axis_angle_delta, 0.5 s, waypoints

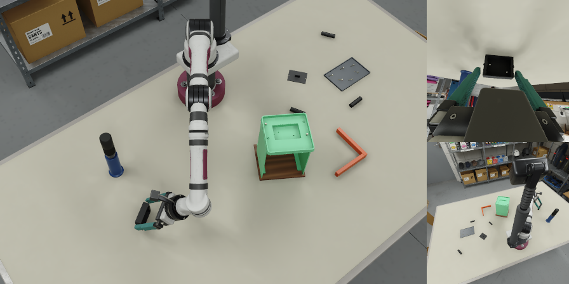R 301 -434 807, -58 -42 -70, 58 -81 0, 80. Camera 898 -643 2135, -43 33 -84, 61 79 0

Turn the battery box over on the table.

position: 0.0 -0.1 0.0; rotation: -0.21 -0.97 -0.08 0.1; gripper: 3.6
